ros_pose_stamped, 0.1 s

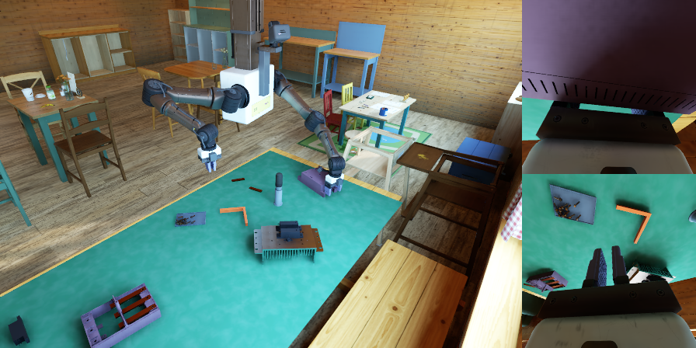R 136 -536 282, 0 0 -100, 47 88 0, 13. L 586 -37 21, 1 -1 -100, 42 91 0, 71. Base. Camera 984 -1491 1024, -44 73 -53, 86 52 0
right_pose: {position: {x: 0.1360, y: -0.5355, z: 0.2822}, orientation: {x: 0.241, y: 0.971, z: 0.002, w: 0.001}}
right_gripper: {position: 0.0129}
left_pose: {position: {x: 0.5857, y: -0.0368, z: 0.0208}, orientation: {x: 0.214, y: 0.977, z: -0.001, w: 0.006}}
left_gripper: {position: 0.0711}
base: {forward: 0.0000, left: 0.0000, turn_left: 0.000}

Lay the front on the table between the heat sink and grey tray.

left_pose: {position: {x: 0.5856, y: -0.0367, z: 0.0223}, orientation: {x: 0.214, y: 0.977, z: -0.002, w: 0.011}}
left_gripper: {position: 0.0611}
